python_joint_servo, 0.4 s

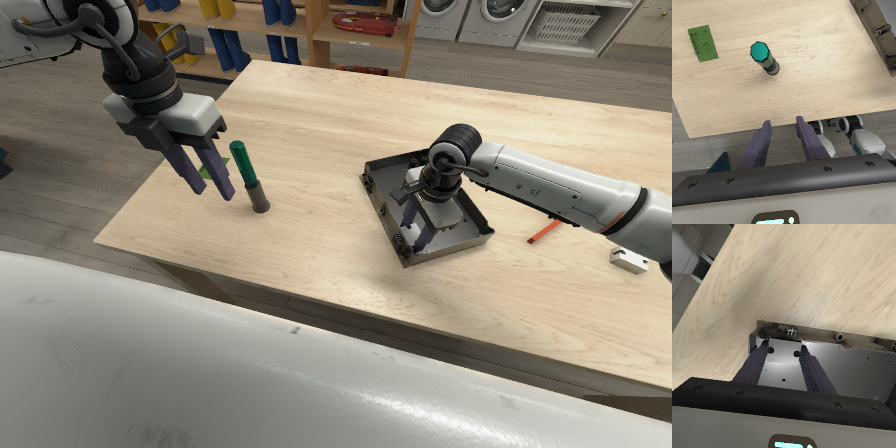R joints 71 23 -88 86 -107 84 -57, 476 -85 39, 0 0 -100, 86 52 0, 55. L joints 103 70 -95 122 -82 94 52, 370 300 219, 0 0 -100, 0 -100 0, 46. Torso joints 365. Base. Camera 137 17 560, 53 13 -84, 24 -97 0
right.servo_j([1.240, 0.397, -1.528, 1.504, -1.872, 1.470, -0.998])
right.gripper.move(0.055)
left.servo_j([1.795, 1.224, -1.656, 2.137, -1.438, 1.633, 0.913])
left.gripper.move(0.046)
torso.move(0.365)
base.move(0.000, 0.000, 0.000)

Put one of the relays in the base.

right.servo_j([1.238, 0.397, -1.529, 1.502, -1.873, 1.467, -0.999])
right.gripper.move(0.070)
left.servo_j([1.795, 1.224, -1.656, 2.136, -1.437, 1.633, 0.913])
